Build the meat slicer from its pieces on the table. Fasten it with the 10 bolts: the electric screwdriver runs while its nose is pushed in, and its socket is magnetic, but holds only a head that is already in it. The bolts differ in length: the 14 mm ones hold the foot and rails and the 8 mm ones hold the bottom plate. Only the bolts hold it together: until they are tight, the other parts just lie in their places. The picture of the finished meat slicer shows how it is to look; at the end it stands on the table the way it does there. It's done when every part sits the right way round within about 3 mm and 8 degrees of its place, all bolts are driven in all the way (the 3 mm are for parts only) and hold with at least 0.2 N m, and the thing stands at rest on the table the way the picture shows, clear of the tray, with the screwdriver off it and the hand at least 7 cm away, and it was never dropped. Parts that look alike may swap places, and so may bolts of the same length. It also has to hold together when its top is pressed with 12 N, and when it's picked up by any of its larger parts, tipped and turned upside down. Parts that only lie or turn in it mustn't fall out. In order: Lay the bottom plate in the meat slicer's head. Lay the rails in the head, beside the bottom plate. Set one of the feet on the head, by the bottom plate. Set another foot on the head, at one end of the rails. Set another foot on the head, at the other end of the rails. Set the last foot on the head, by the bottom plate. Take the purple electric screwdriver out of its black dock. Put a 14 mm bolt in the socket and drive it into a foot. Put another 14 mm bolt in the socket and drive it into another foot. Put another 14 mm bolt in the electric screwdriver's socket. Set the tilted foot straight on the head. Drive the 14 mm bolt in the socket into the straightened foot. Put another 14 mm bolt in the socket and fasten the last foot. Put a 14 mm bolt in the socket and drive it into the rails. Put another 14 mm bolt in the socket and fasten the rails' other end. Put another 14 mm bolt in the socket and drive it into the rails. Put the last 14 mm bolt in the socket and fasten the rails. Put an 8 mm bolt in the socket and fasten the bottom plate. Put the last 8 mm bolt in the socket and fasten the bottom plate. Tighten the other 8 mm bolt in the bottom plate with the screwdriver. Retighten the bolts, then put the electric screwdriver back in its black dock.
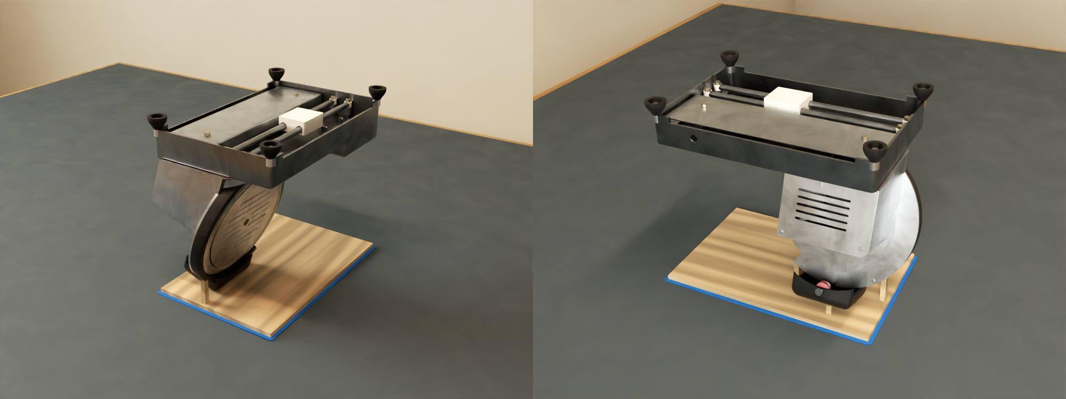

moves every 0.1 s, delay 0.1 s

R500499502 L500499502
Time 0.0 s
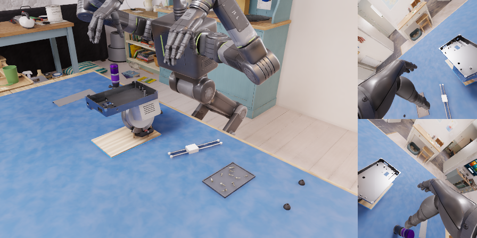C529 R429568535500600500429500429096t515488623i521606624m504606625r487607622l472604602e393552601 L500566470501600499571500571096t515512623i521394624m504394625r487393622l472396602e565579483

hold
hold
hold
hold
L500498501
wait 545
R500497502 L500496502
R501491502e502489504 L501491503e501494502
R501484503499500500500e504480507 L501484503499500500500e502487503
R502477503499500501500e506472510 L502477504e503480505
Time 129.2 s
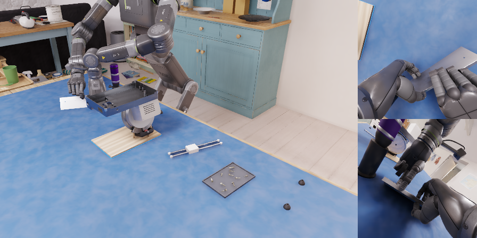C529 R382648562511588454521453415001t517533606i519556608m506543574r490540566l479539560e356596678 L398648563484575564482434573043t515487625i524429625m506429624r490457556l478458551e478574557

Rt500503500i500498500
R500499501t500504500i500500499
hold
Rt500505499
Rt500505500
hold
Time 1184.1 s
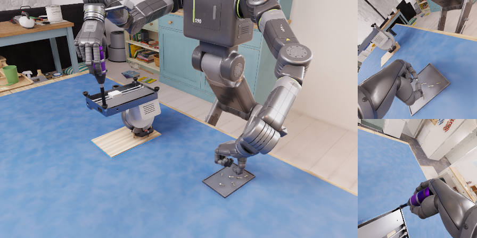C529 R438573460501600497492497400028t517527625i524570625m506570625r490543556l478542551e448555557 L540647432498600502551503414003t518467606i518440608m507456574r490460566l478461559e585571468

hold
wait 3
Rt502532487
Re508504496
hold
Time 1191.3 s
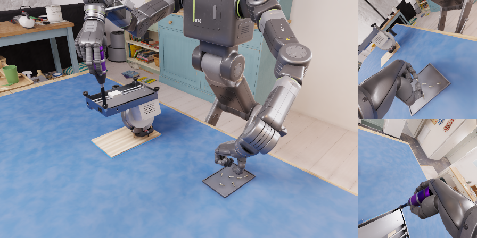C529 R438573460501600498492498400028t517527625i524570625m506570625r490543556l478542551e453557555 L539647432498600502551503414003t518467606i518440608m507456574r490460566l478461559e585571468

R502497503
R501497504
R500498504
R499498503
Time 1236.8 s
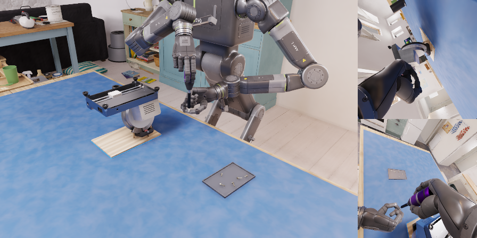C529 R506591490502600499503498400028t517527624i524570625m506570625r490543556l478542551e454579564 L507627489459520411591500458000t518459605i519447607m506456567r490458559l479459554e624599514

hold
hold
hold
hold
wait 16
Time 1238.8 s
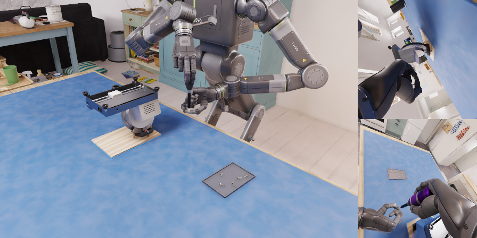C529 R507591490502600499503498400028t517527624i524570625m506570625r490543556l478542551e454579564 L507627490459520411591500458000t518459605i519447607m506456567r490458559l479459554e624599514

hold
hold
hold
hold
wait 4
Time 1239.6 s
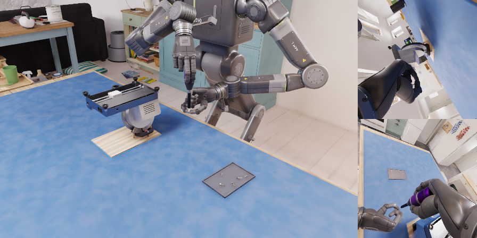C529 R506591490502600499503498400028t517527624i524570625m506570625r490543556l478542551e454579564 L507627490459520411591500458000t518459605i519447607m506456567r490458559l479459554e624599514

hold
hold
hold
hold
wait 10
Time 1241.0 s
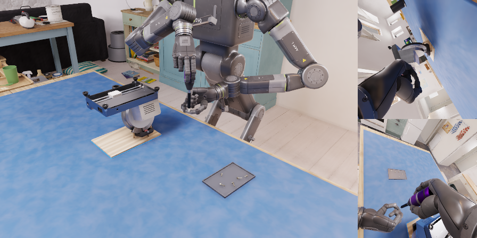C529 R507591490502600499503498400028t517527624i524570625m506570625r490543556l478542551e454579564 L507627490459520411591500458000t518459605i519447607m506456567r490458559l479459554e624599514

hold
hold
hold
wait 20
R499497501 L500499501
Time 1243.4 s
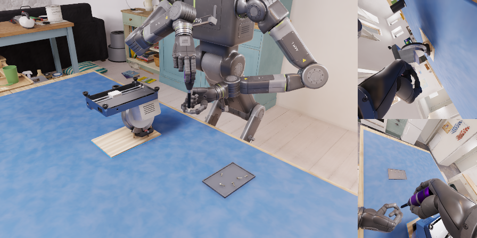C529 R506591490502600499503498400028t517527624i524570625m506570625r490543556l478542551e454579564 L507627490459520411591500458000t518459605i519447607m506456567r490458559l479459554e624599514

R498495501499500500500e496495500 L501499502501500499500t500502500i500499500m500500502r500500502l500500502
R496491503497498499500e489492503 L504501500502501497500t499506501i499495501r500502504l500501504
R490486505493495498500e479492511 L508503494504502492500t499508501i499493501m500502505r500501503l500500503
R482484508489492496500 L513507485507503487500r500500502l500500502
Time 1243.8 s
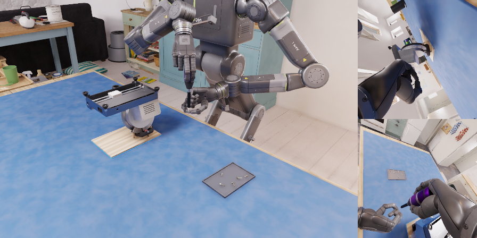C529 R506589490503600497504497400028t517527624i524570625m506570625r490543556l478542551e452578564 L508627490459522412591499457000t518461606i519445607m506456568r490459561l479459555e625598513

R473481511484489494500 L517510474512504481500m500501504r500500502l500500502
R468480512482486492500 L519512466515505477500r500501503
R469481511485487492500 L519509464515505477500i500499500r500500502
R473482509489488492500 L517507467514504480500m500499501r500500502l500501501
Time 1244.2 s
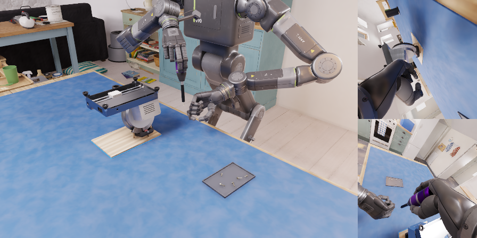C529 R497583493512597479517477404028t517527624i524570625m506570625r490543556l478542551e441581577 L515632481462543418586484451003t517467606i518440608m506458573r490460564l479460558e625583495

R477483508492489493500 L516506469514503482500m500499501r500500501
R479483508496491495500 L514504471514503484500m500499501
R482484507500493496500t501532488 L513501472514504486500
R483484506503494497500 L512500473513504487500
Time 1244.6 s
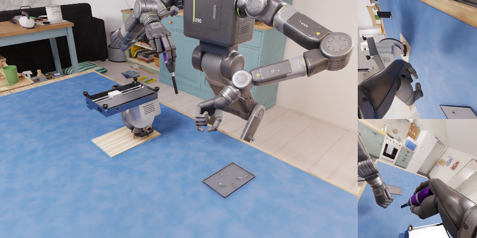C529 R488576495524592470528464411028t517527624i524570625m506570625r490543556l478542551e434582588 L522636468472566430578473443004t517467606i518439608m506457574r490460566l478461559e623565481

R484485506504494497500 L512499473513504488500
R483485508505495499500 L512500474514504489500
R483487509506496501500i498485496 L513499473515505490500
R482488510507497503500t503533487 L513499473516506491500
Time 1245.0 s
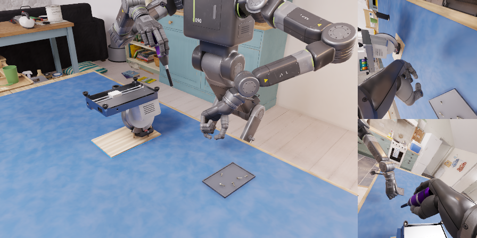C529 R482571498530593477534467412028t516527625i524570624m506570625r490543556l478542551e431577589 L527637457481581445569471434004t517467606i518439608m506457574r490460566l478461559e620558477

R482489511508497504500 L515499472517507491500e486511495
R480490514508498507500 L518502469519508491500
R477492517508499510500 L521504465521509491500
R477496518508499512500 L520506466521509492500
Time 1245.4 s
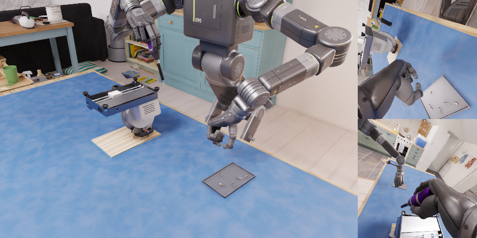C529 R474567502525596488540478411028t516527625i524570625m506570625r490543556l478542551e427569589 L534638445488593467560480422004t517467606i518439608m506457574r490460566l478461559e614561475

R478500517506499512500 L519508470519508493500
R481504516505499510500 L517511475516508493500
R485507513504500508500t504533487 L514512481513506494500
R489508510502500506500 L510512487509505495500
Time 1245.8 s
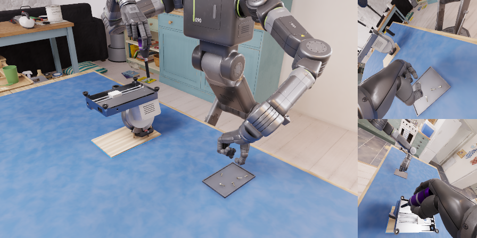C529 R465568508510599497543493410028t516527625i524570625m506570625r490543556l478542551e424563592 L542641434494600494549498413004t517467606i518439608m506457574r490460566l478461559e597569470

R494508506501500504500 L506511494
R498506504 L502508499
R501503502 L501504501
hold
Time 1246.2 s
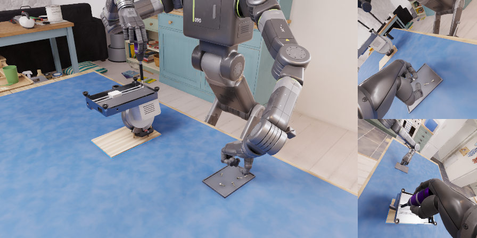C529 R461572511504600499543497410028t517527625i524570625m506570625r490543556l478542551e423563594 L544646430497600503545504411004t517467606i518439608m506457574r490460566l478461559e584572469

hold
L500499501500500500500
hold
L500498502
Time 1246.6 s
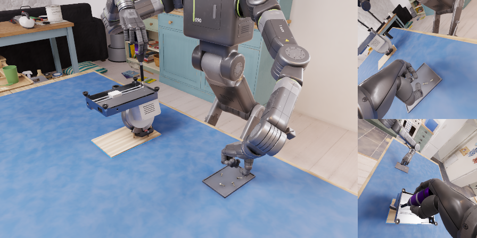C529 R462572511504600499543497410028t517527625i524570625m506570625r490543556l478542551e423564594 L545647430498600503545504411004t517467606i518439608m506457574r490460566l478461559e583572469

hold
hold
hold
hold
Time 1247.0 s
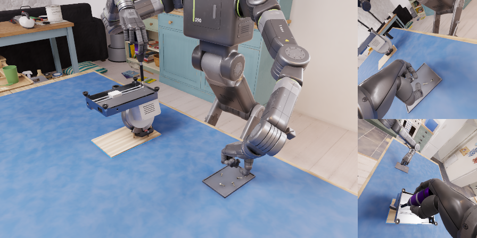C529 R462572511504600499543497410028t517527625i524570625m506570625r490543556l478542551e423564594 L545646430498600503545504411004t517467606i518439608m506457574r490460566l478461559e583572469

hold
hold
hold
hold
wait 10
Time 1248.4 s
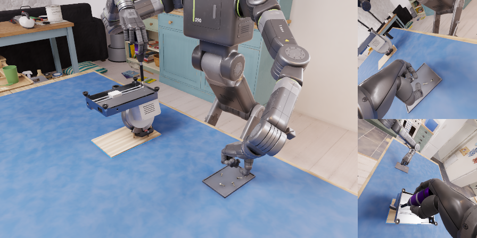C529 R462572511504600499543497410028t517527625i524570625m506570625r490543556l478542551e423564594 L545647430498600503545504411004t517467606i518439608m506457574r490460566l478461559e583572469

hold
hold
hold
hold
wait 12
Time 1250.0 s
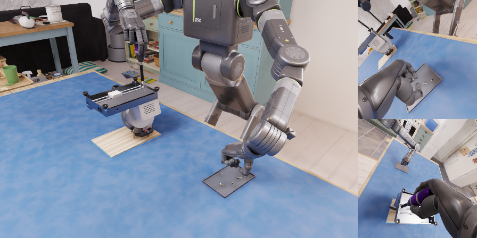C529 R462572511504600499543497410028t517527625i524570625m506570625r490543556l478542551e423564594 L545647430498600503545504411004t517467606i518439608m506457574r490460566l478461559e583572469

hold
hold
hold
hold
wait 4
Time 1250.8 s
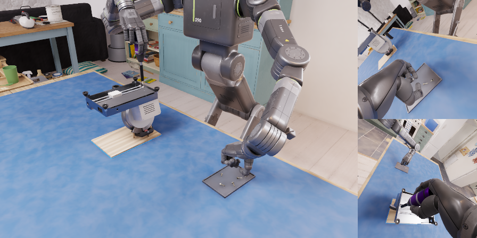C529 R462572511504600499543497410028t517527625i524570625m506570625r490543556l478542551e423564594 L545647430498600503545504411004t517467606i518439608m506457574r490460566l478461559e583572469

hold
hold
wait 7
Rt504533487
hold
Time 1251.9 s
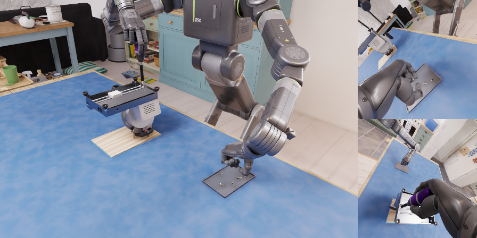C529 R462572511504600499543497410028t517527625i524570625m506570625r490543556l478542551e423564594 L545646430498600503545504411004t517467606i518439608m506457574r490460566l478461559e583572469

Rt503533487
hold
hold
hold
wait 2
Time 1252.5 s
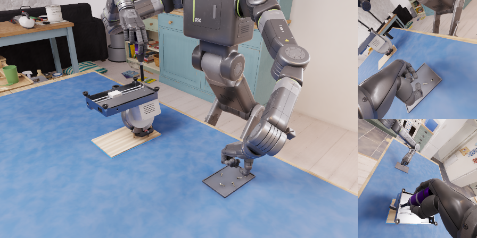C529 R462572511504600499543497410028t518527625i524570625m506569625r490543556l478542551e423564594 L545647430498600503545504411004t517467606i518439608m506457574r490460566l478461559e583572469

hold
hold
Rt501533487
hold
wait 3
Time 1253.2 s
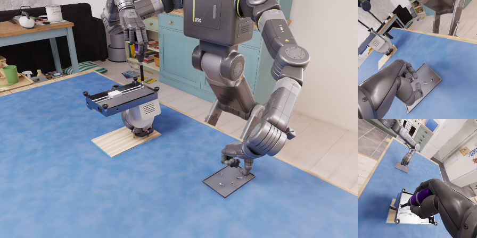C529 R462572511504600499543497410028t517527625i524570625m506570625r490543556l478542551e423564594 L545647430498600503545504411004t517467606i518439608m506457574r490460566l478461559e583572469

hold
hold
hold
hold
hold
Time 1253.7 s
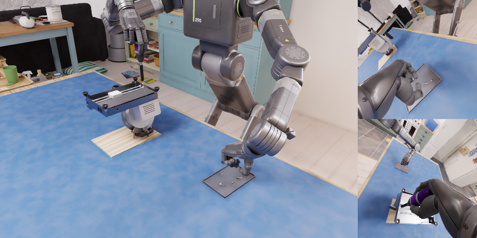C529 R462572511504600499543497410028t517527625i524570625m506570625r490543556l478542551e423564594 L545647430498600503545504411004t517467606i518439608m506457574r490460566l478461559e583572469

hold
hold
hold
hold
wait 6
